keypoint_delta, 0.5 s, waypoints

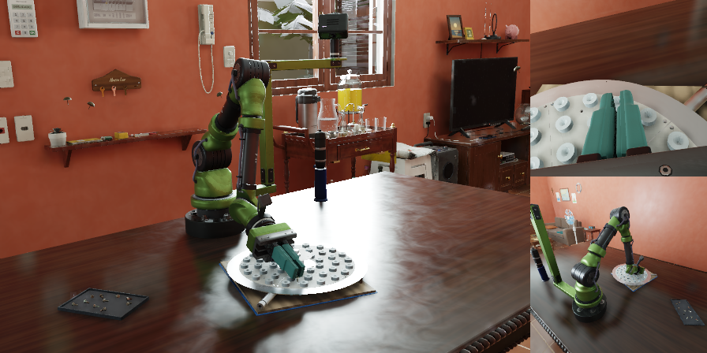R 49 420 1038, 49 39 -78, -84 -2 -54, 6. Camera 1228, -1 21 98, 100 3 0

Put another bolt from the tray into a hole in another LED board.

R501503499495500496505500503
